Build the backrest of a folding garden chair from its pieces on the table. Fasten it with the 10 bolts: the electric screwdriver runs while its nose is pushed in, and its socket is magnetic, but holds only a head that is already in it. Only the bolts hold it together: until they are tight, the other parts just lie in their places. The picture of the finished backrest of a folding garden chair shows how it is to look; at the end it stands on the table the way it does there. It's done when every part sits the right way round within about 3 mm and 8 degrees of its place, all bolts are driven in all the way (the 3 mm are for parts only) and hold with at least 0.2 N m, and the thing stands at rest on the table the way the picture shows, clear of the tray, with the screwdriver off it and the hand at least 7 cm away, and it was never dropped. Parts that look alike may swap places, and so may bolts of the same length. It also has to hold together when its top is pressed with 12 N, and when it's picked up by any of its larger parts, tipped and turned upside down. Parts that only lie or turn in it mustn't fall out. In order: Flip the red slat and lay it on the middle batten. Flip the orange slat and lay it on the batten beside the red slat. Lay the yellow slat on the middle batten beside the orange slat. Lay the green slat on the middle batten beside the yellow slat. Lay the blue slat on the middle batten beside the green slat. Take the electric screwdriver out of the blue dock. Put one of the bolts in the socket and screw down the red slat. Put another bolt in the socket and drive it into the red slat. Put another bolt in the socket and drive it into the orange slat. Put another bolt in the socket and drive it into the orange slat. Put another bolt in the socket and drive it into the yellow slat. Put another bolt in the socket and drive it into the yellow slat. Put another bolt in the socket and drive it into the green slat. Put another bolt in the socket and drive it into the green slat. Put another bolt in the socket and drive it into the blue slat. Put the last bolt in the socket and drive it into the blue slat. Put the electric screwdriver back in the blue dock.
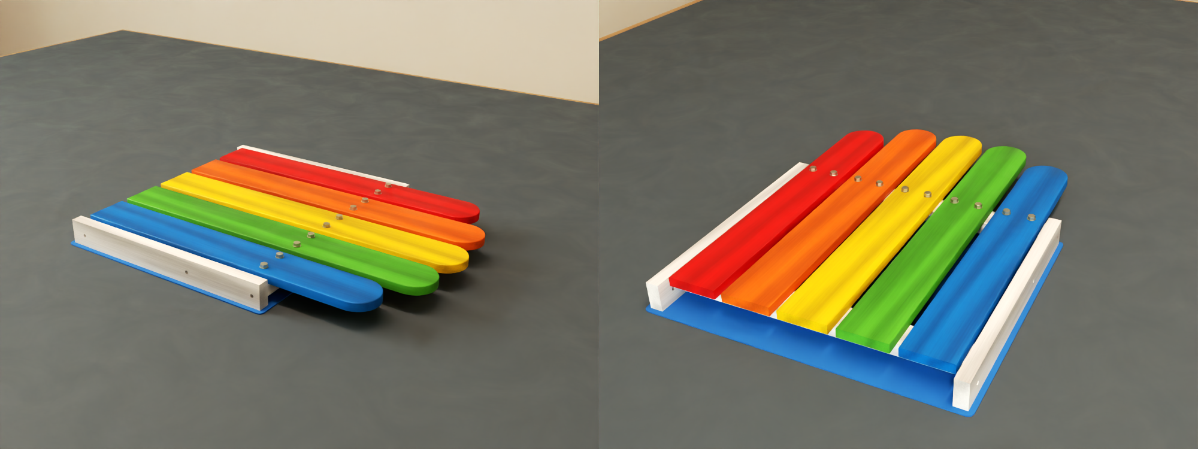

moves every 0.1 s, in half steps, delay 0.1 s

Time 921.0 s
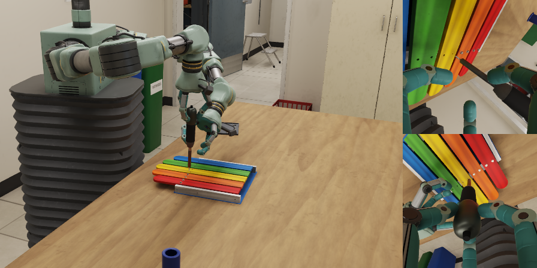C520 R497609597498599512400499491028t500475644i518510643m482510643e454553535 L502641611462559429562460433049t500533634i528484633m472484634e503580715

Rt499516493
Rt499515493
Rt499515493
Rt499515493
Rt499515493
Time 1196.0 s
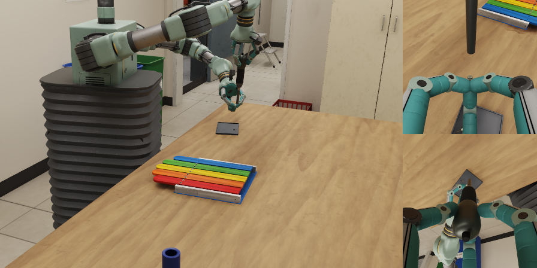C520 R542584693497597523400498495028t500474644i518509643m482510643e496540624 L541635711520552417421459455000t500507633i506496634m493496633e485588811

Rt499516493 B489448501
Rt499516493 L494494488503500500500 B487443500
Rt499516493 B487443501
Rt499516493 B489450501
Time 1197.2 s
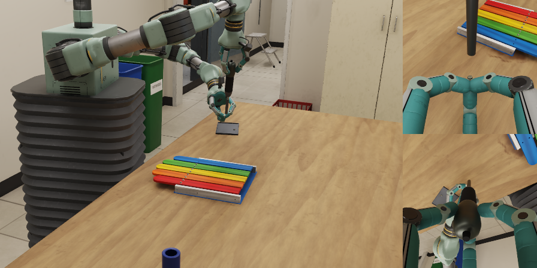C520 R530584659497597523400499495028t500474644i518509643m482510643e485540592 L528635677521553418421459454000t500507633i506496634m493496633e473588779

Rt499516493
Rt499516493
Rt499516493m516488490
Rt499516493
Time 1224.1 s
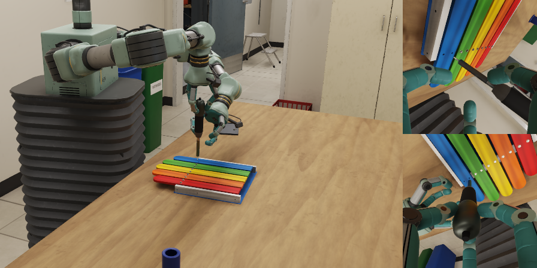C520 R503608618500599514401502486028t500474644i518509643m482510643e469548549 L509640632461559429562460433049t500533634i528483634m472484634e501583734

Rt499516493
Rt499516493i487492493
Rt499516493
Rt499516493
Rt499516493
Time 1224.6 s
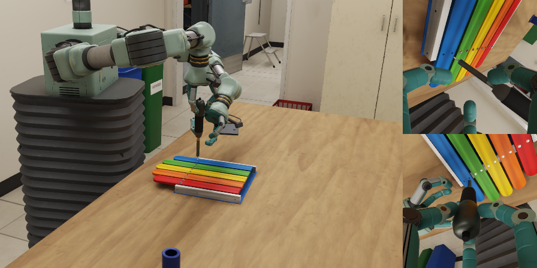C520 R503608618500599514401502486028t500474644i518509643m482510643e469548549 L509640632461559429562460433049t500533634i528483634m472484634e501583734

Rt499516493
Rt499516493
Rt499516493
Rt499516493
Rt499516493
Rt499516493
Rt499516493
Rt499516493
Rt499516493
Rt499516493
Rt499516493
Rt499516493
Rt499516493
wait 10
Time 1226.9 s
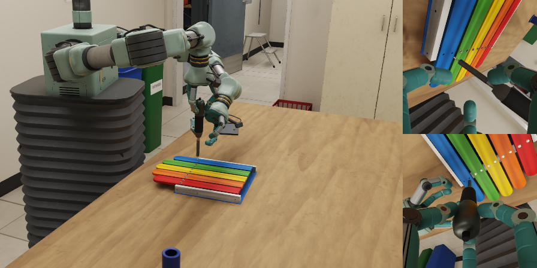C520 R503608618500599514401502486028t500474644i518509643m482510643e469548549 L509640632461559429562460433049t500533634i528483634m472484634e501583734

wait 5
Rt499516493
Rt499516493
Rt499516493
Rt499516493
Rt499516493
Rt499516493
Rt499516493m515488491
Rt499516493
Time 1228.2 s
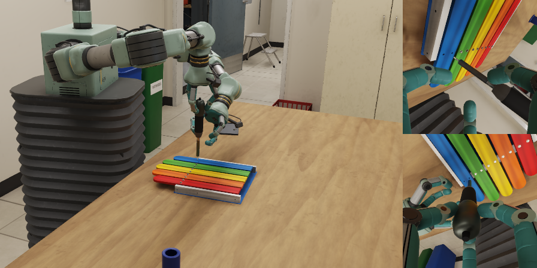C520 R503608618500599514401502486028t500474644i518509643m482510643e469548549 L509640632461559429562460433049t500533634i528483634m472484634e501583734

R499496502t499516493
R499498502
R502500501t499516493m516488490
R502502501t499516493
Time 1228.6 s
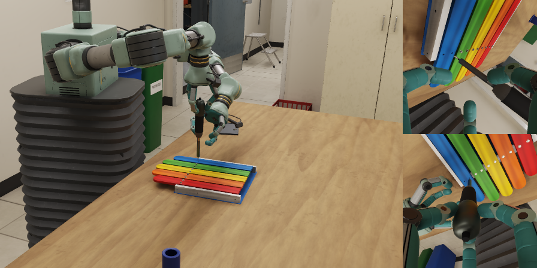C520 R504609618500599514401502486028t500474644i518509643m482510643e469549549 L509640632461559429562460433049t500533634i528483634m472484634e501583734

R503502502t499516493
R502504504t499516493
R500502503t499516493
R499502502t499516493
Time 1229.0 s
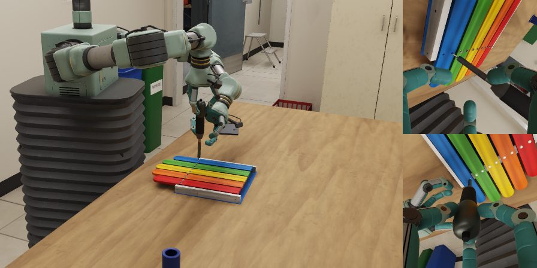C520 R505610618500599514401502486028t500474644i518509643m482510643e469549550 L509640632461559429562460433049t500533634i528483634m472484634e501583734

Rt499516493
Rt499516493
Rt499516493
Rt499516493
Rt499516493
Rt499516493
Rt499516493
Rt499516493
Rt499516493
Rt499516493
Rt499516493
Rt499516493
Rt499516493
Rt499516493m516489490
Rt499516493
Rt499516493
Rt499516493
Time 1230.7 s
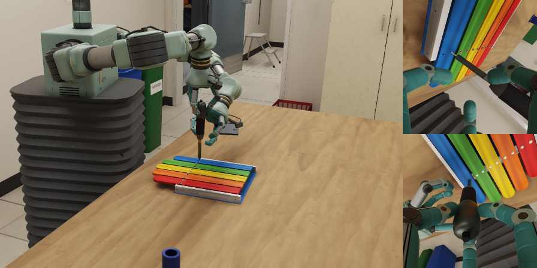C520 R505610618500599514401502486028t500475644i518509643m482510643e469550549 L509640632461559429562460433049t500533634i528483634m472484634e501583734

Rt499516493
Rt499516493
Rt499516493
Rt499516493
Rt499516493
Rt499516493
Rt499516493
Rt499516493
Rt499516493
Rt499516493m516488490
Rt499516493
Rt499516493
R496498499t499516493
R494498498t499516493
R492498497t499516493
R490498497t499516493
R490498497t499516493
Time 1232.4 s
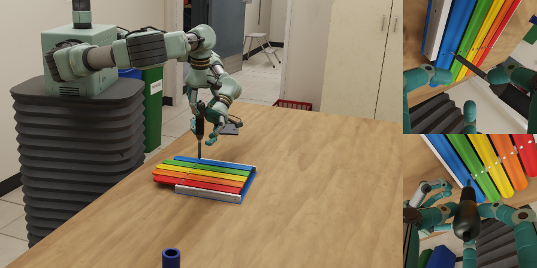C520 R504610618500599514401502486028t500475644i518509643m482510643e469550549 L509640632461559429562460433049t500533634i528483634m472484634e501583734

R490498497t499516493
R491498496t499516493
R491498496t499516493
R489498495t499516493
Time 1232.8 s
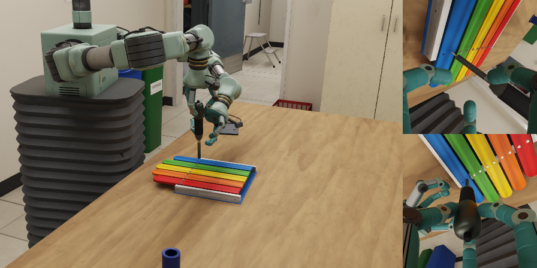C520 R502610617501599514401503486028t500475644i518510643m482510643e468550548 L509640632461559429562460433049t500533634i528483634m472484634e501583734

R488498496t499516493
R488498496t499516493
R490498497t499516493
Rt499516493
